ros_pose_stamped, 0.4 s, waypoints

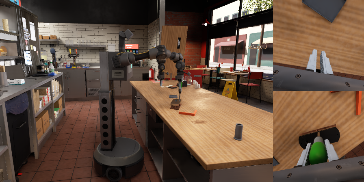R 634 -91 956, 4 -1 -100, -26 -96 0, 35. L 452 298 911, 0 0 -100, 26 -97 0, 11. Base. Camera 447 -1906 1272, -13 97 -19, 99 13 0
right_pose: {position: {x: 0.6338, y: -0.0913, z: 0.9559}, orientation: {x: 0.991, y: -0.134, z: 0.018, w: 0.001}}
right_gripper: {position: 0.0348}
left_pose: {position: {x: 0.4520, y: 0.2976, z: 0.9110}, orientation: {x: 0.991, y: 0.131, z: 0.002, w: 0.002}}
left_gripper: {position: 0.0110}
base: {forward: 0.0000, left: 0.0000, turn_left: 0.000}

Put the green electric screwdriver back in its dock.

right_pose: {position: {x: 0.6332, y: -0.0917, z: 0.9648}, orientation: {x: 0.991, y: -0.133, z: 0.019, w: 0.001}}
right_gripper: {position: 0.0002}
left_pose: {position: {x: 0.4517, y: 0.2977, z: 0.9110}, orientation: {x: 0.991, y: 0.131, z: 0.002, w: 0.002}}
